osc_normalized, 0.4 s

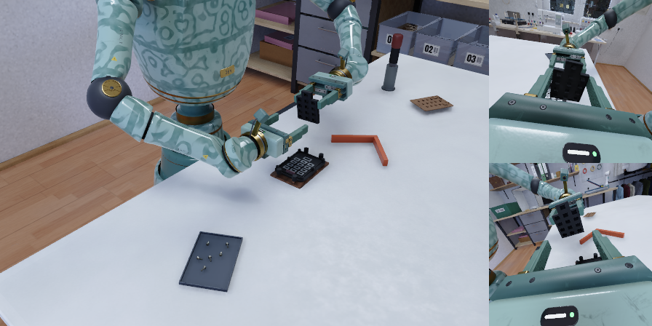R 431 -73 891, 0 100 0, 100 0 0, 80. L 427 20 920, -1 -100 -10, -100 2 -9, 64. Base. Camera 1021 -900 1446, -55 62 -55, 75 67 0

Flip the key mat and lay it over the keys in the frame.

[0.000, 0.000, 0.000, 0.000, 0.000, 0.000, -0.46, 0.024, -0.242, 0.016, -0.114, 0.109, 0.004, 0.01, 0.000, 0.000, 0.000]
